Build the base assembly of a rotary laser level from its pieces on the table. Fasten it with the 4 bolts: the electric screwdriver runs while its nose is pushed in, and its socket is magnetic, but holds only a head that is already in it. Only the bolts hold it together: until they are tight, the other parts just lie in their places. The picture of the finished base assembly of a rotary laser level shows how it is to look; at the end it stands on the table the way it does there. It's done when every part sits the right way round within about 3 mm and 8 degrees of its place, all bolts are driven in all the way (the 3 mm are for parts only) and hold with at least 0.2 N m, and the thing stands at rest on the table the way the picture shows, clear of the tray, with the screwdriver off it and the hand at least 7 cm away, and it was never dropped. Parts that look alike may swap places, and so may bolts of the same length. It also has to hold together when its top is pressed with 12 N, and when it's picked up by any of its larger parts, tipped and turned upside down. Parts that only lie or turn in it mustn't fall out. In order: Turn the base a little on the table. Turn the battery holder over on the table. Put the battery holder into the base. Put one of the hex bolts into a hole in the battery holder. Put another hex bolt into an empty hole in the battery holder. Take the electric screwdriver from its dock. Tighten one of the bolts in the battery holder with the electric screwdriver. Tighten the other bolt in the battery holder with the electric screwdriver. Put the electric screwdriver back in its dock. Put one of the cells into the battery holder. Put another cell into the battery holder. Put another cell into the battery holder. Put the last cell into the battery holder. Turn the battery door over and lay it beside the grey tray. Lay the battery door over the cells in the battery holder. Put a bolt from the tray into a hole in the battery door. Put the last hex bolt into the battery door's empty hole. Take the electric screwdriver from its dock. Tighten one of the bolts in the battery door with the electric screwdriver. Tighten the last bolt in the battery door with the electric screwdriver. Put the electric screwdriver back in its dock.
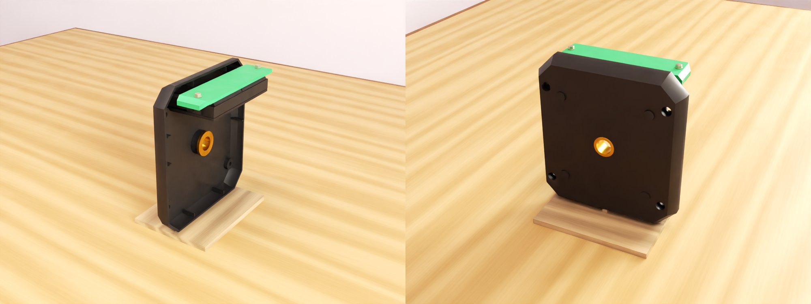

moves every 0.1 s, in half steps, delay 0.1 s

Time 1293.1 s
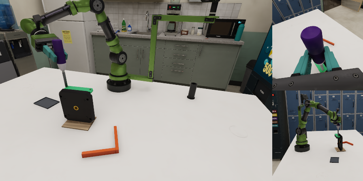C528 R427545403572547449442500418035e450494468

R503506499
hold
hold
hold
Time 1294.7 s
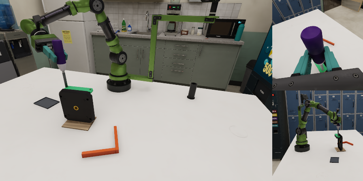C528 R427546403572547449443500418035e449495468

R503506499
hold
hold
hold
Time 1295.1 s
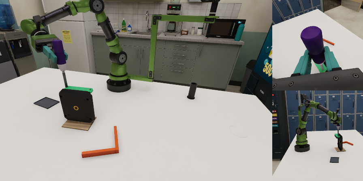C528 R427546403572547449443500418035e450495468

R501508498
hold
hold
hold
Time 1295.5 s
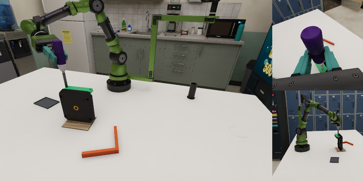C528 R427546403572547449443500418035e449495468

hold
hold
R503508499
hold
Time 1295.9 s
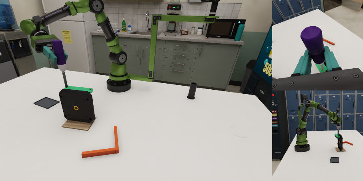C528 R427546403572547449443500418035e449495468

hold
hold
R501506498
hold
hold
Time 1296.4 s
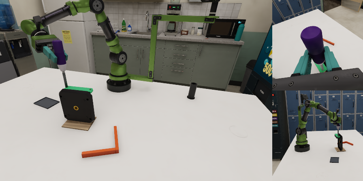C528 R427546403572547449443500418035e449495468

hold
hold
hold
hold
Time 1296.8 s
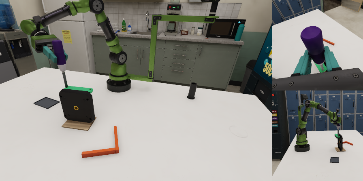C528 R427546403572547449443500418035e449495468

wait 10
R503504499
R503502499500500500500
R508502496502500504500
R516504491508500510500
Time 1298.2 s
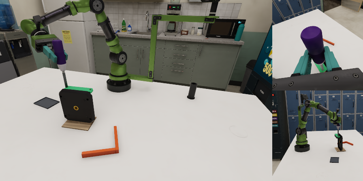C528 R427546402572548449443500418035e450494468

R525508485512500518500
R531510480516500523500
R533512479519500525500
R535514480518500527500
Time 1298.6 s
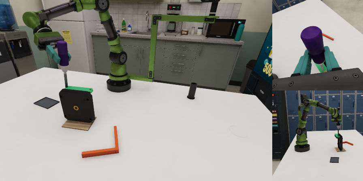C528 R433547399562566456443499418035e457492470

R535516480518500527500
R532518481519500525500
R527518482517502521500
R522516486513502516500
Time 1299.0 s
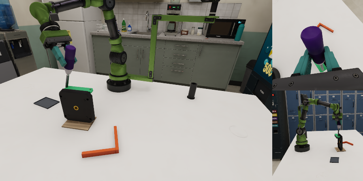C528 R439549395548581465443498418035e462491472

R516512491508500510500
R511510495505500506500
R507504497
R503500499
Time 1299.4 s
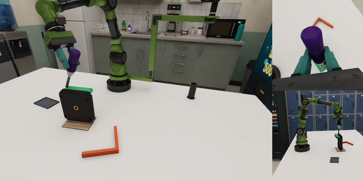C528 R442551393540587470443498418035e464490472

R503498499
R503496499
R501492498
R500490500
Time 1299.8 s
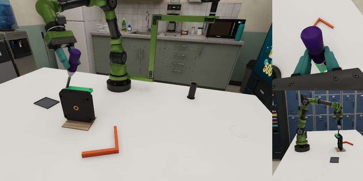C528 R442550393541586470443499418035e464490472

R501490498
R501490498
hold
hold
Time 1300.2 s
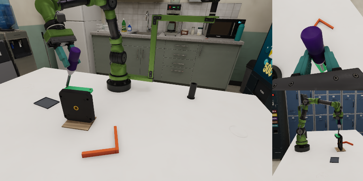C528 R442549393541586470443498418035e464490472

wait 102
R500496500
R496486502498500496500
R492478504494500491500
R483476510488500482500
R473478518484500474500
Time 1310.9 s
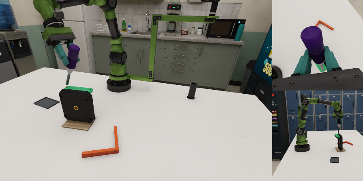C528 R442546393543584468443499418035e464490472

R467478521481500470500
R467476521480500469500
R467476521478500468500
R470476523480500469500
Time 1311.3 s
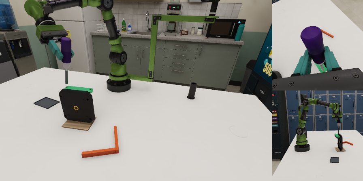C528 R434541398561566456443499418035e458492471

R488480518482496473500
R515486510486488478500
R558496496493480486500
R593504488499472494500
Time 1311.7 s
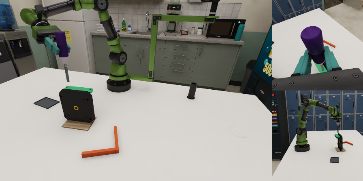C528 R433537401573549452446499416035e454493470

R608506484500468500500
R606508483500470500500
R605508484500470500500
R606510487500468500500
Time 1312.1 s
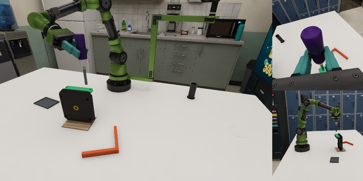C528 R457539397584547471468500405035e460492469

R608510491498468499500
R610510498498468499500
R608512505500468500500
R605510513500470500500
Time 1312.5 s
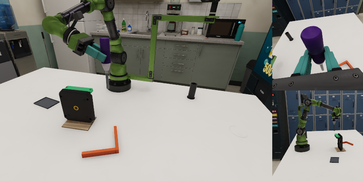C528 R478542396588547490489499401035e463492467

R605508520500470500500
R606504526501468498500
R604506532501468498500
R602506538500470500500
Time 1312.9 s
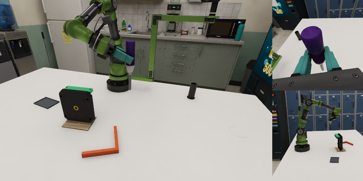C528 R504544401587547514516500401035e468492465

R600506541500470500500
R598506545500468500500
R596508548500470500500
R593508551499470497500
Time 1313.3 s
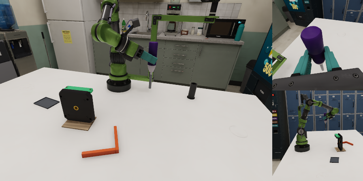C528 R526546410581547534538500408035e473492463

R588508552501470498500
R584508554500470500500
R583508559500470500500
R585506563501470498500
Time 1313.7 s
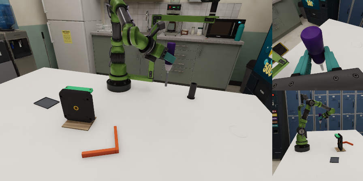C528 R546548422572547552558500419035e478494459

R584506564501470498500
R582506568500470500500
R582504568498470499500
R581504569499470497500
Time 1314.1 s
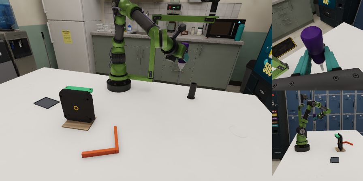C528 R562550435560547565574500432035e484496456

R580506567501470498500
R579506566500470500500
R576506566500470500500
R571510563501472498500
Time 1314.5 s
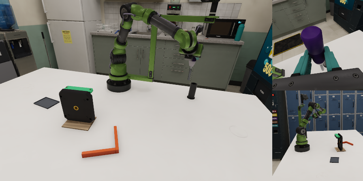C528 R582551452541547578589500454035e499504449

R552526545501482498500
R531540526500490500500
R514550507500496500500
R503556499
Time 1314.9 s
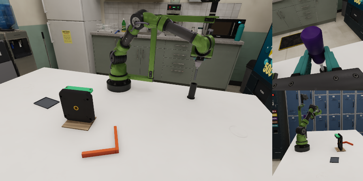C528 R591556460530547583594500466035e507510447

R498566499
R497570501
R498568499
R498562499
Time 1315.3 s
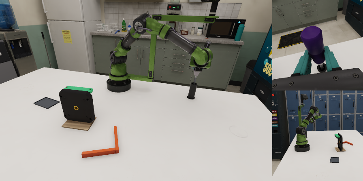C528 R592572460530547583594500466035e510515443

R500548500
R500534500
R501526498
R501522498
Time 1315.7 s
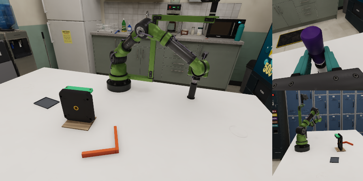C528 R592582460530547583594500466035e512518441

R501512498
hold
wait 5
R501502498500500500521
hold
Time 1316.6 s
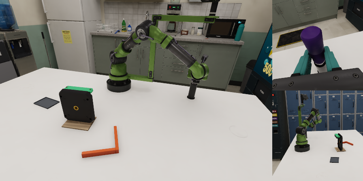C528 R592585460530547583594500466035e513520441

hold
hold
hold
hold
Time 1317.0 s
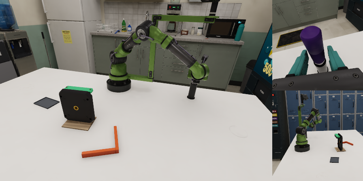C528 R592585460530546583594500466056e513520440

hold
hold
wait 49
R496498495
R492494480
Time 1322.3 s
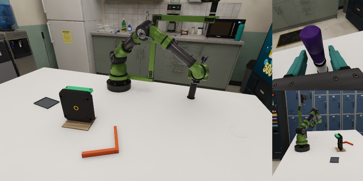C528 R592585460530547583594500466056e513520440

R489488466
R485484458
R480474455
R469454457
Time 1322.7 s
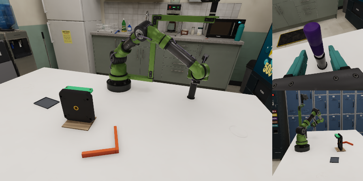C528 R588581451530547583594500466056e510520438

R460432466
R453420480
R451416491500500500500
R451412498
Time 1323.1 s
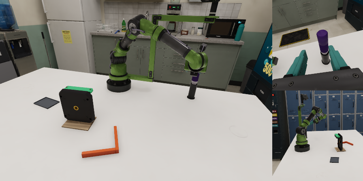C528 R580567446530547583594500466056e504514440

R450412502
R452418503
R459430504
R472448503
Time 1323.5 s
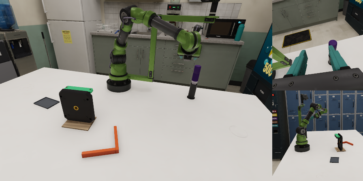C528 R569549447531547583594499465056e494504446

R484468502
R494486501
hold
hold
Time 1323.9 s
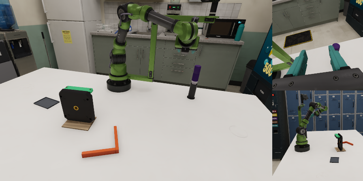C528 R566543447530547583594500466056e491501449

hold
hold
hold
hold
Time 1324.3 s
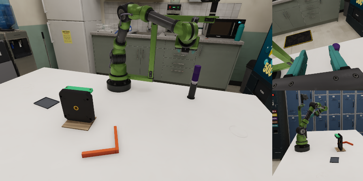C528 R566543447530547583594500466056e491502449

hold
hold
hold
hold
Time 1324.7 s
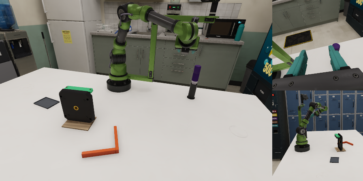C528 R566543447530547583594500466056e491502449

done
